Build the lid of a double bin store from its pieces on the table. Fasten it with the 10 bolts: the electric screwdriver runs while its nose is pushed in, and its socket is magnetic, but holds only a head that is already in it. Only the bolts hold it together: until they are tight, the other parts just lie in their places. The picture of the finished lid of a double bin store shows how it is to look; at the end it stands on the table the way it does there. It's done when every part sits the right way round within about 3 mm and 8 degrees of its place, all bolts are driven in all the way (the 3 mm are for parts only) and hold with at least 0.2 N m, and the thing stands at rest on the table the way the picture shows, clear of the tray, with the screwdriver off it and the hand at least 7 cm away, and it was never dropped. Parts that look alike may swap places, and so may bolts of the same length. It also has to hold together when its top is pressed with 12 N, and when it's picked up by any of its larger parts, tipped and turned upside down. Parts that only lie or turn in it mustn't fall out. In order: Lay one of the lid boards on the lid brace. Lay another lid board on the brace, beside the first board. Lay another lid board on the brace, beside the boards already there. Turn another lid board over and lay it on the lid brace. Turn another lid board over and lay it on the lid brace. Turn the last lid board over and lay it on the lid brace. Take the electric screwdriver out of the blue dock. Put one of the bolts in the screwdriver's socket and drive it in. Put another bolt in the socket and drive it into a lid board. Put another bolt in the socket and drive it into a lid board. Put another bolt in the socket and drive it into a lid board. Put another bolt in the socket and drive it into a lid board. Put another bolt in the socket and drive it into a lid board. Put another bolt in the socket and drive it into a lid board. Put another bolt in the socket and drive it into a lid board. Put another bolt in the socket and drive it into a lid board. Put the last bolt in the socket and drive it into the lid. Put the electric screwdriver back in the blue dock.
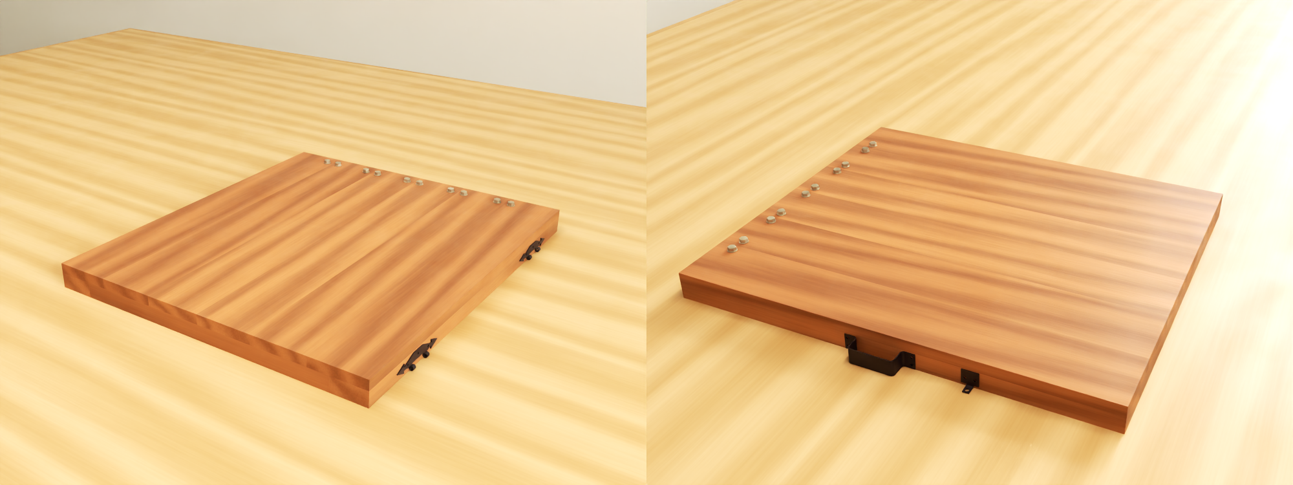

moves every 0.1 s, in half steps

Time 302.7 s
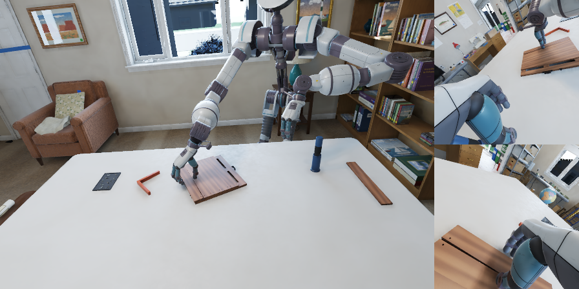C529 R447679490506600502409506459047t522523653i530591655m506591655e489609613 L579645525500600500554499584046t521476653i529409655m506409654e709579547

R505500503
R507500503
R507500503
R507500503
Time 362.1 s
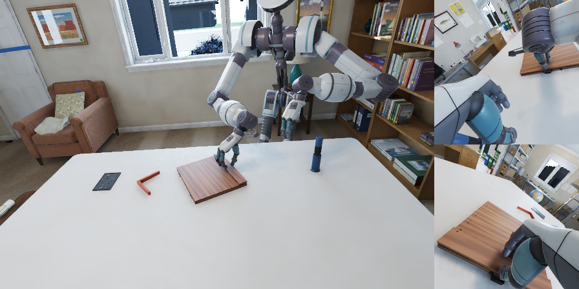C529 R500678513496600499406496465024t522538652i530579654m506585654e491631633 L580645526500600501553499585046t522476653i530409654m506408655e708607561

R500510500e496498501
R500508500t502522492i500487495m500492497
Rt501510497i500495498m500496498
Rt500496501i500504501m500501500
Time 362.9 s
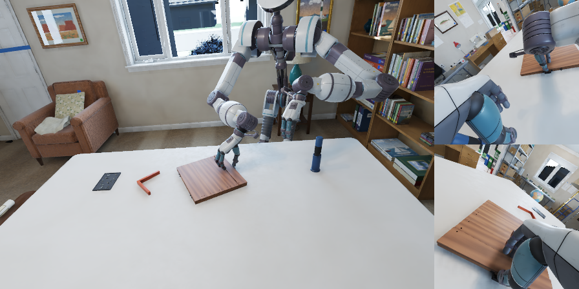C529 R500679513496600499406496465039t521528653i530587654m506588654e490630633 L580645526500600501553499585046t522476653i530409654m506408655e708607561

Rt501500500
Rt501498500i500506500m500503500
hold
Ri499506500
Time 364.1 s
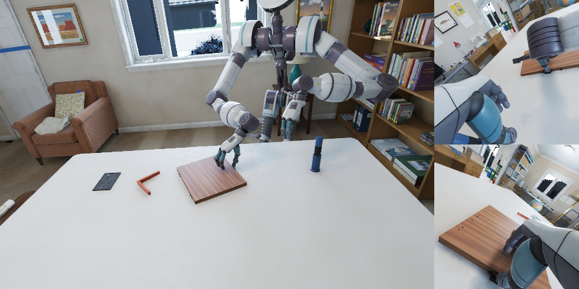C529 R499679514487599494410486459046t521525653i530592655m506591654e488631636 L580645526500600501553499585046t522476653i530409654m506408655e708607561

R493500497
hold
R498500498
R500500500
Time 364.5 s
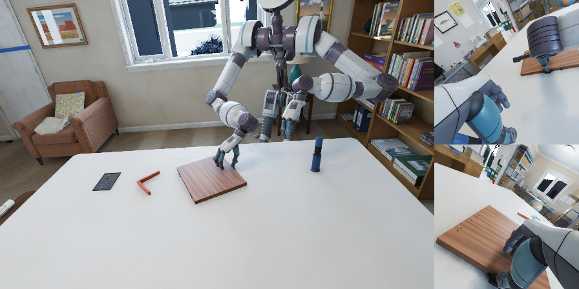C529 R498679513487599495410486459046t521524653i530591655m506591654e488630636 L580645526500600501553499585046t522476653i530409654m506408655e708607561

R504498501
R504492501
R504482501
R502482500
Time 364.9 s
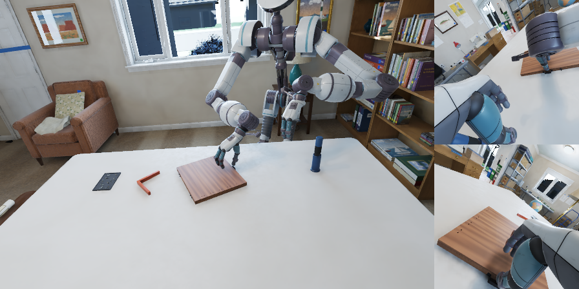C529 R499676513487599494410486459046t522525653i530591655m506591654e488630636 L580645526500600501553499585046t522476653i530409654m506408655e708607561

R500492500
hold
hold
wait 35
R500488498e519508504 L500492500498500500500e497506507
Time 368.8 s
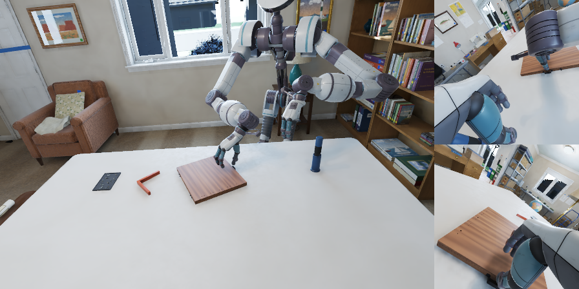C529 R499676513487599494410486459046t522525653i530591655m506591654e487630635 L580645526500600501553499585046t522476653i530409654m506408655e708607561

R497464495498500502500e560520514 L498470498e490510521
R496442493497500503500e594516521 L497448497496500501500e486502530
R499438496e609498522 L500442498e485492536
R500454502e613490521 L500454502e486490538
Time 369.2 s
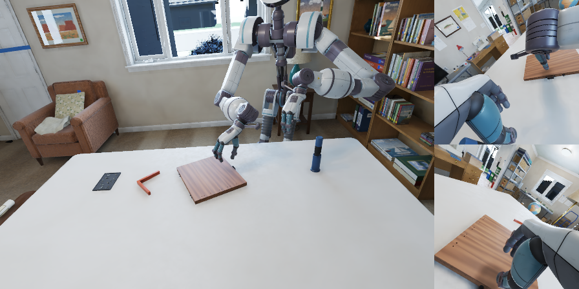C529 R498664512487599493410485459046t522525653i530591655m506591654e504632638 L579635525499600499553502585046t522476653i530409654m506408655e706607566

R503480505e610494520 L500474502e486498538
R506510509502500502500e606510516 L503498503503500497500e485514536
R509530512504500499500e583524513 L503514505e489524525
R506528509 L501514504
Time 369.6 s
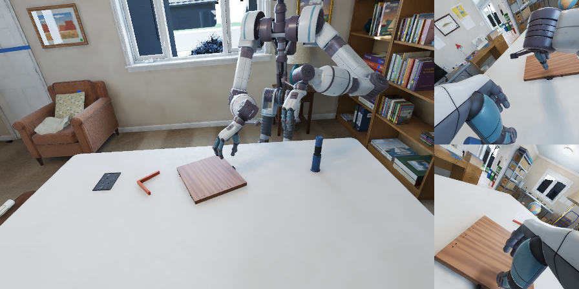C529 R499663513488599495410487459046t522525653i530591655m506591654e525633642 L580633526500600501553499585046t522476653i530409654m506408655e703609573

hold
hold
hold
hold
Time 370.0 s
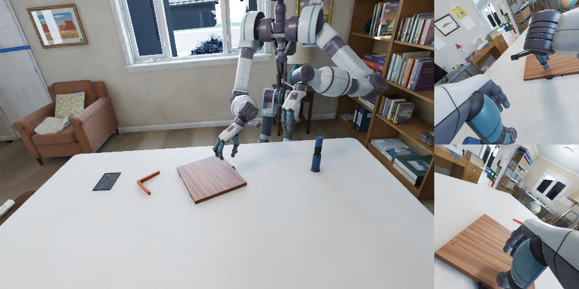C529 R499664514487599495410486459046t522525653i530591655m506591654e526634642 L579633526500600500553500585046t522476653i530409654m506408655e703609573

hold
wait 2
L500498500
hold
R500498500
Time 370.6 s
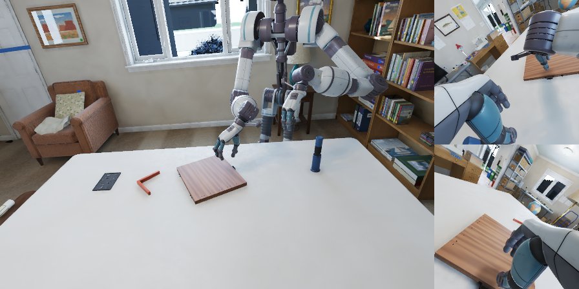C529 R499664513487599494410486459046t522525653i530591655m506591654e526634642 L580633526500600500553500585046t522476653i530409654m506408655e703609573

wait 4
Li500498501
Lt499508502i501490503m500495501
Lt499521502i502481502m501483502
Lt500530500i503470499m503471501
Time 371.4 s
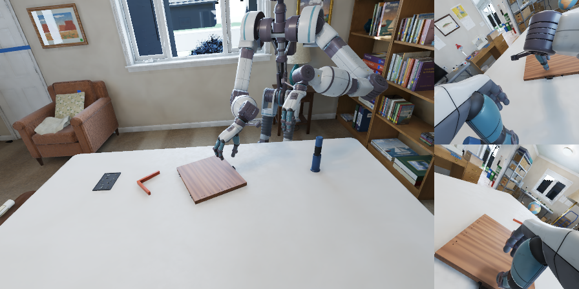C529 R499664513487599494410486459046t522525653i530591655m506591654e526634642 L580633526500600500553500585075t521490655i531393657m506397656e703609573

Lt501528497i503473497m503469499
Lt501518497i502483497m502479498
Lm501490498
Lt500503499
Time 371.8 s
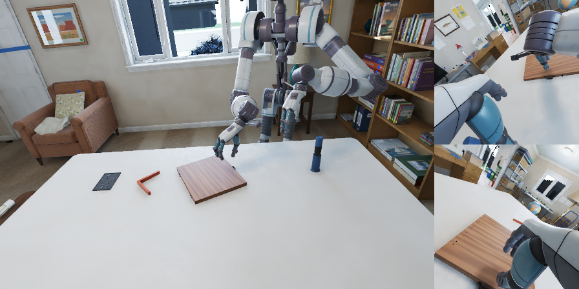C529 R499664513487599494410486459046t522525653i530591655m506591654e526634642 L580633526500600500553500585119t522513652i534371654m509370654e703609573

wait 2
Ri500501500
Rt500493501i499509502m500492496
Rt500480502i496522502m501474479
Rt500471501i493527500m502465455
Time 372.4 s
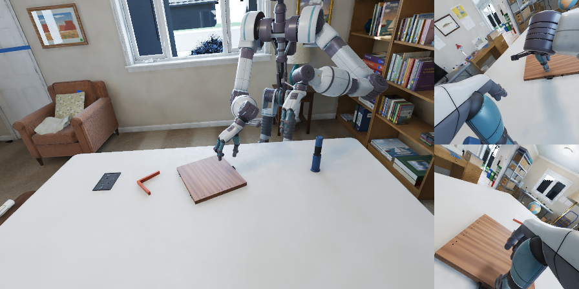C529 R499664513487599494410486459058t521511655i527608657m507571639e526634642 L580633526500600500553500585119t522513652i534371654m509370654e703609573

Rt500471498i493524497m502477454
Rt500481496i496516496m501492466
hold
Rm500499493
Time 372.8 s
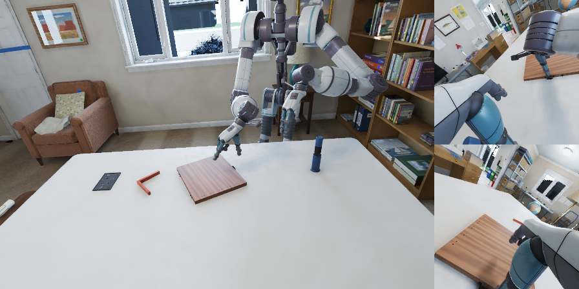C529 R499664513487599494410486459084t521487652i522629653m508555596e526634642 L580633526500600500553500585119t522513652i534371654m509370654e703609573

Rm500499496
hold
Rt500507501i499499500 Lt500494501i500501500m500501500
Rt500510501i499496501 L503498497t500490502i500504501m500505500
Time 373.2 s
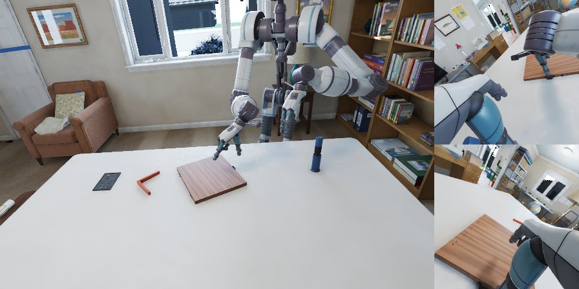C529 R499664513487599494410486459080t521490652i521628653m508554593e526634642 L580633526500600500553500585118t522510653i534372654m509370654e703609573

Rt500512501i499493501 L509498494t499488501i500507500m500508500
Rt500511500i500491501 L518496488500502500500t499489500i500509500m500510500
Rt500511500i500490500 L526492480500504500500t500489500i500510500m500510500
Rt500510500i500490500 L537488472502508500500t500490500i500510500m500511500
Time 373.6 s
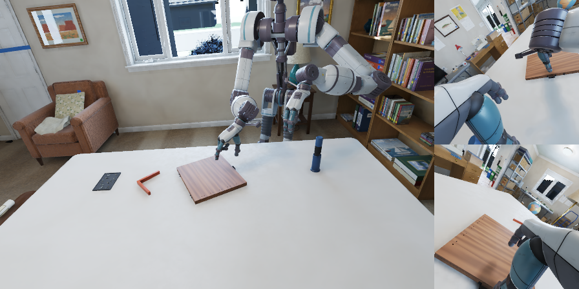C529 R499664513487599494410486459059t521505653i521616654m508554593e526634642 L584631523500600500555500584092t522495653i533384655m509383654e706606573

Rt500509499i500490500 L547486463502510500500t500489500i500510500m500511500
Rt500510494i500490500 L555486460500512500500t500489500i500510500m500511500
Rt502511485i501490494 L558486457500516502500t500489500i500510500m500510500
Rt503511482i502490488 L560488457500518502500t500492500i500511500m500511500
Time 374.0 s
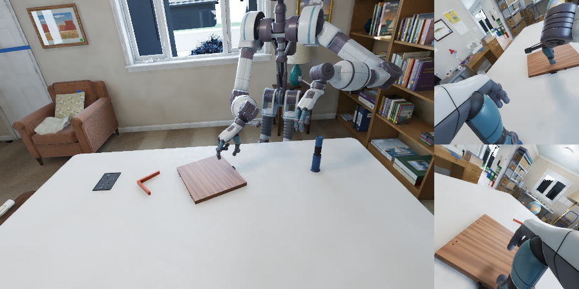C529 R499664513487599494410486459037t523520642i522601651m508554593e526634642 L596628514500600501564499577064t521482653i533397655m509397654e718595574

Rt501504489i502491484 L560490455500516500500t500499500i500510500m500510500
Rt501502494i501496492 L556498457500514500500t500499500i500505500m500505500
Rt500501498i501497495 L551504461500514500500t500498500i500503500m500504500
Rt501503498i500499502m500500499 L542510467500510500500t500495500i500502500
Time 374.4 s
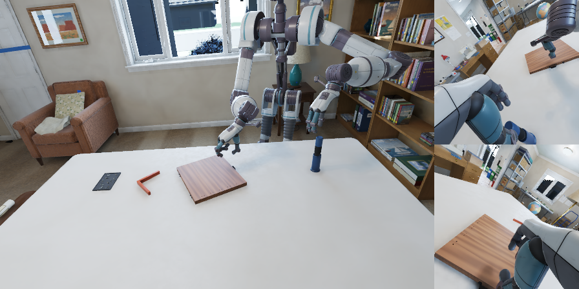C529 R499664513487599494410486459030t524524633i524594638m508554593e526634642 L608628505501600500572499570054t521479653i533405655m509405654e728582575

Rt500506499i500496502m501500497 L531512473500506500500t501486498i500508499m500507499
Rt500508498i500493501m501500496 L519514486t500500499i500501500m501500500
Rt500508498i501491498m500500496 L511510494t500504500i500498500m500499500
Rt500495501i500503496m500500503 L503506497
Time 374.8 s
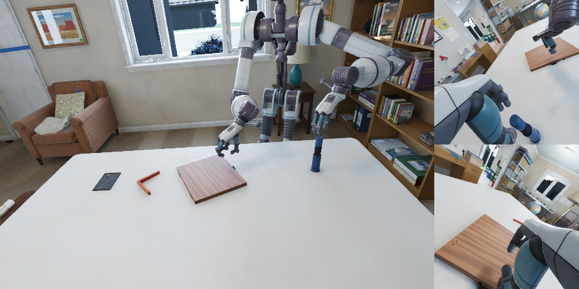C529 R499664513487599494410486459018t524532631i525586639m509554588e526634642 L612631502500600501573499568050t522477653i533407654m509407654e730579576

Ri500506496
Ri500506497
hold
hold
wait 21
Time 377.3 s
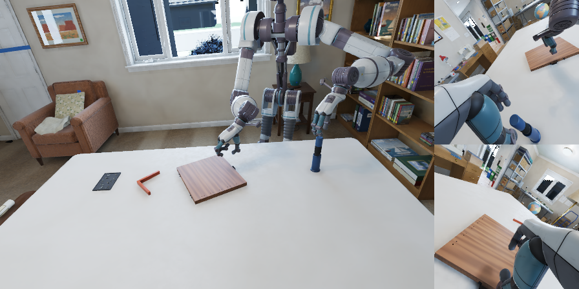C529 R499664513487599494410486459029t524524633i525593635m509554593e526634642 L612631502501600501573499568052t522478653i533406654m509406654e730579576

L500504500
L500508498
L498518498
L498526498
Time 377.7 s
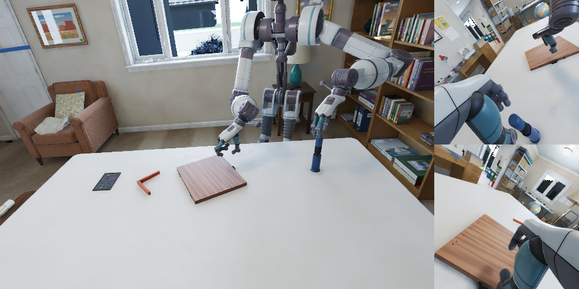C529 R499664513487599494410486459029t524524633i525593635m509554593e526634642 L611634502501600501573499568052t522478653i533406654m509406654e730580576

L498538498
L498548498
L498556498
L500558500
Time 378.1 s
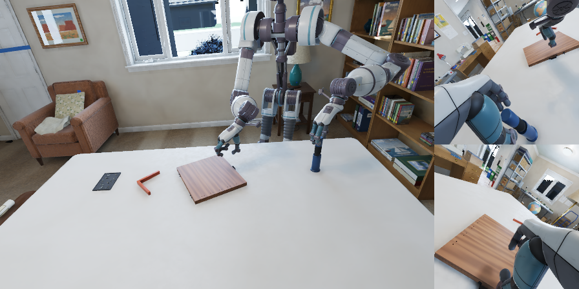C529 R499664513487599494410486459029t524524633i525593635m509554593e526634642 L611644502501600501573499568052t522478653i533406654m509406654e728586578

L500558502
L500556500
L500548500
L500538500
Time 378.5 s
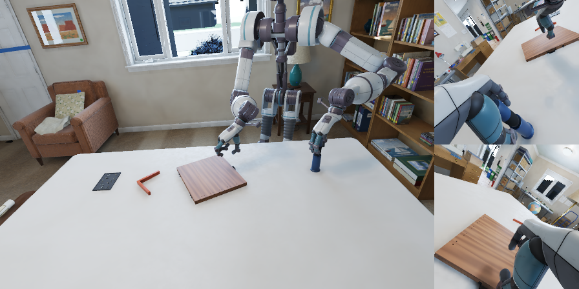C529 R499664513487599494410486459029t524524633i525593635m509554593e526634642 L611656502501600501573499568052t522478653i533406654m509406654e726591580

L500528500
L500516500
L500508500
hold
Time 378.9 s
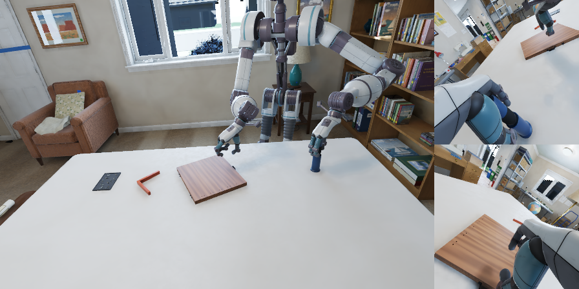C529 R499664513487599494410486459029t524524633i525593635m509554593e526634642 L611659502500600501573499568052t522478653i533406654m509406654e726593581

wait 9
Lt500499500
Lt500496500i500503500m500503500
L498500502t500495500i500505500m500505500
Lt500492500i500508500m500508500
Lt500491500i500509500m500509500
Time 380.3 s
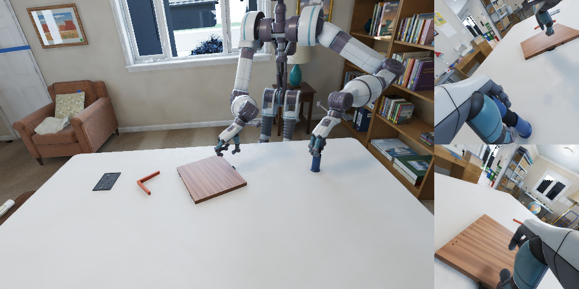C529 R499664513487599494410486459029t524524633i525593635m509554593e526634642 L611659502501600500573499568041t522473653i533411654m509411654e726593581

Lt500490500i500510500m500510500
Lt500491500i500511500m500510500
Lt500491500i500507500m500505500
Lt500501500i500501500m500499500
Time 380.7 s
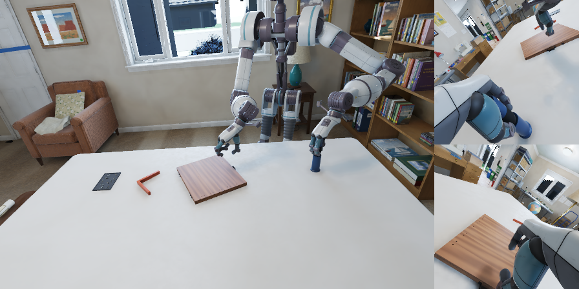C529 R499664513487599494410486459029t524524633i525593635m509554593e526634642 L611659502500600500573499568025t522466654i534420655m509421655e726593581

Lt501488496i499506497m500505497
Lt502475491i498513495m499511495
Lt503468488i497517494m499515494
hold
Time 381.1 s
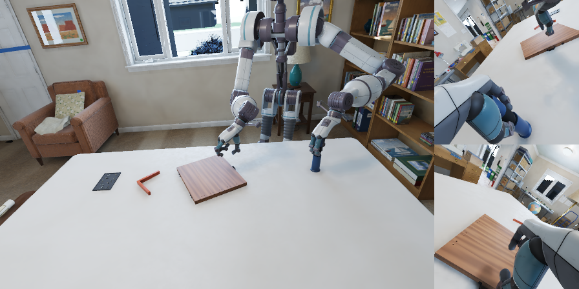C529 R499664513487599494410486459029t524524633i525593635m509554593e526634642 L611659502501600501573499568022t522463653i534420654m508422654e726593581

Lt503469489i497518495m500515494
hold
Li498518494
hold
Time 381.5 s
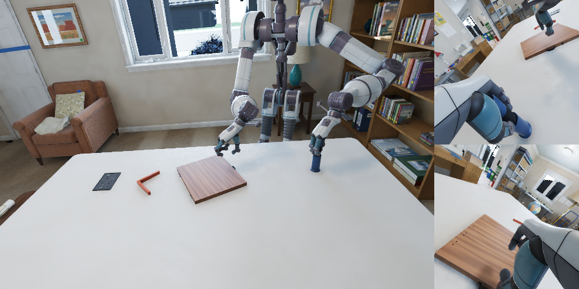C529 R499664513487599494410486459029t524524633i525593635m509554593e526634642 L611659502501600501573499568022t522463653i534420655m509422654e726593581

hold
hold
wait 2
L500496500
L500492500
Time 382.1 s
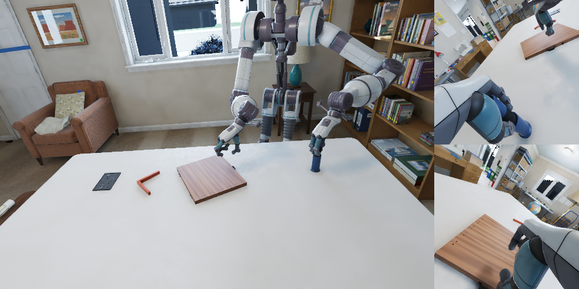C529 R499664513487599494410486459029t524524633i525593635m509554593e526634642 L611659502501600501573499568022t522464653i535421655m509422654e726593581

L500482500t504469488
L500468500
L500448500
L500432500
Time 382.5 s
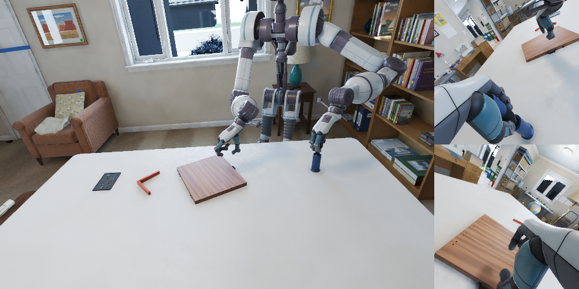C529 R499664513487599494410486459029t524524633i525593635m509554593e526634642 L611652502500600500573499568021t523463653i535420655m509423654e727590580

L498422500t502469489
L500416500
L500418500m499514494
L500422498
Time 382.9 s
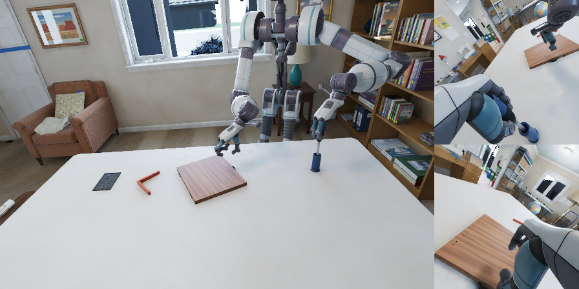C529 R499664513487599494410486459029t524524633i525593635m509554593e526634642 L611635502501600500573499568021t523463653i535420655m509423654e729582577

L498434500
L500452500
L500472500
hold
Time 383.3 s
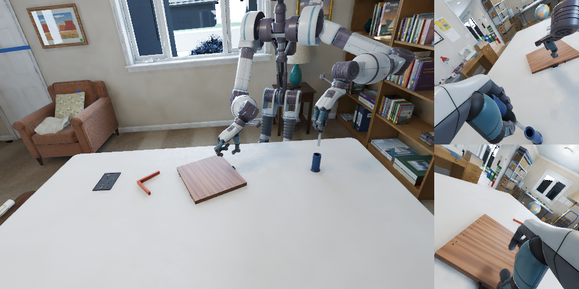C529 R499664513487599494410486459029t524524633i525593635m509554593e526634642 L611624502501600500573499568021t523463653i535420655m509423654e730578575

hold
L500498500
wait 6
Lt501469489
hold
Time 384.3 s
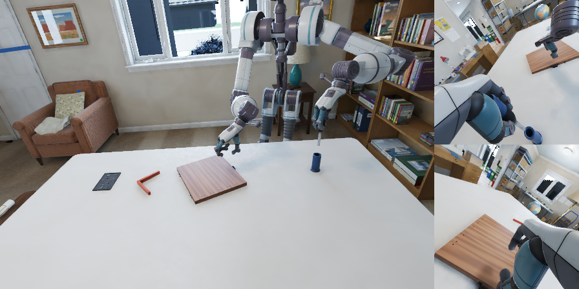C529 R499664513487599494410486459029t524524633i525593635m509554593e526634642 L611624502501600501573499568021t523463653i535420655m509423654e730578575

hold
hold
hold
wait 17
B501498501
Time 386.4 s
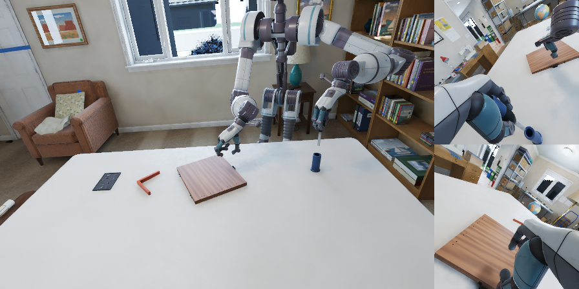C529 R499664513487599494410486459029t524524633i525593635m509554593e526634642 L611624502501600501573499568022t522463653i535420655m509423654e730578575

Lt503469489 B503495503
B505492505
Li497518494 B507489507
B509487508
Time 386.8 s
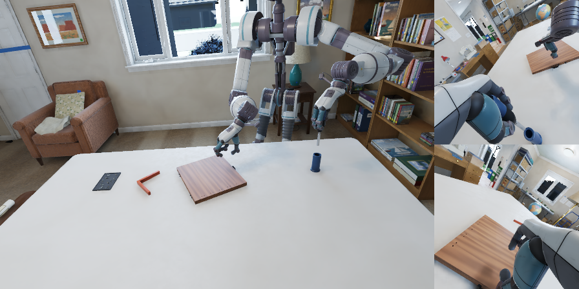C529 R498664512487599494411486458029t524524633i525593635m509554593e523634641 L610624502500600501572499569021t522463653i535420655m509423654e728578576

B511484510
Li496518494 B513481511
B514479513
B516477515
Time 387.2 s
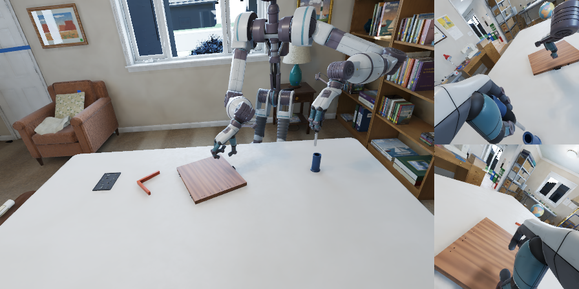C529 R494664508487599494412486455029t524524633i525593635m509554593e515634638 L606624502500600501570499572022t523463653i534420655m509423654e721578580

B517475516
Lt502469489 B519473517
Lm499513495 B520471518
B521468520
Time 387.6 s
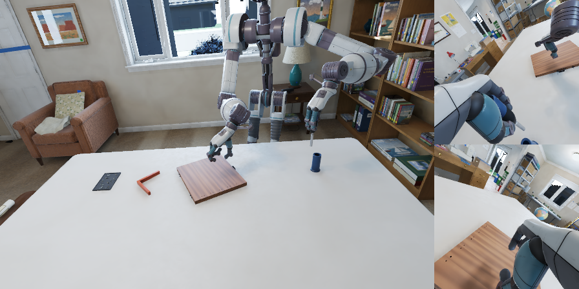C529 R488663502488599493414486450029t524524633i525593635m509554593e503634633 L601624502500600501566499575022t523463653i534420655m509423654e712578586

B522467521
Lm500513494 B524466522
Lt501469489 B525464522
B525463523
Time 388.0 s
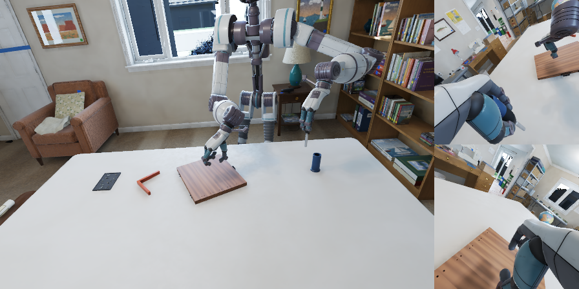C529 R482663494488599492418486445029t524524633i525593635m509554593e488634625 L594624501500600500561499579021t523463653i533420655m509423654e700577592

B525463524
B526462524
B527461524
B527461525
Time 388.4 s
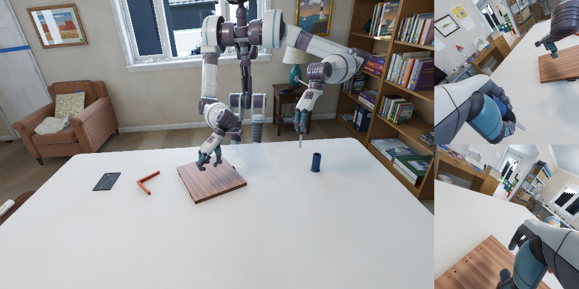C529 R476663485489599492422486439029t524524633i525593635m509554593e472634616 L587624500500600501555499584021t523463653i534420655m509423654e686578599

B527461525
B527461525
B527461524
B526461524
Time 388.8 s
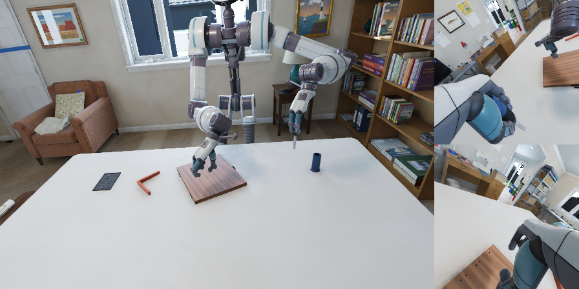C529 R470664475489599491427486433029t524524633i525593635m509554593e456634605 L580624498500600501548499588021t523463653i534420655m509423654e671578604

B526462524
B525463523
Lt500469489 B524465522
B524466522
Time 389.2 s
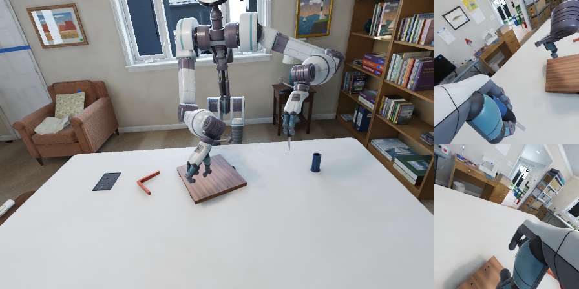C529 R464664465490599490432486428029t524524633i525593635m509554593e442634594 L572624496500600501542499591021t523463653i534420655m509423654e656578608

B523467521
B521468520
B520470518
B519472517
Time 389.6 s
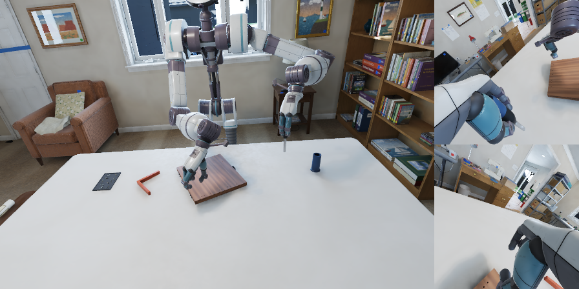C529 R461664456491599490436486424029t524524633i525593635m509554593e430634584 L567624494500600501536499593022t522464653i534420655m509423654e643578611

B517475516
B516477515
B514479513
B513481512
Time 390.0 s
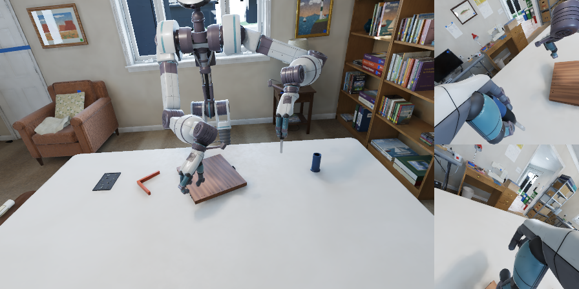C529 R459664449491599489440486421029t524524633i525593635m509554593e422634575 L563624492500600501532499595022t522464653i534420655m509423654e634578612

B511484510
B509486508
B507489507
L502498502 B505492505
